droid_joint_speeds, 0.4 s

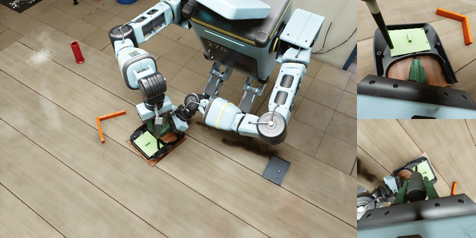R joints 118 14 -79 78 -94 100 3, 562 -45 183, 1 0 -100, 87 -49 1, 37. L joints 98 16 -99 107 22 -62 -108, 497 -79 21, 57 -43 -70, -60 -80 0, 0. Torso joints 374. Base. Camera 1036 376 1062, -49 -34 -80, -56 83 -1

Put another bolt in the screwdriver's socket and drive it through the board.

[0.12, -0.02, 0.03, -0.05, 0.10, 0.09, -0.01, 1.00, -0.01, 0.01, 0.00, 0.02, -0.01, -0.01, 0.01, 1.00, 0.007, 0.000, 0.000, 0.000]
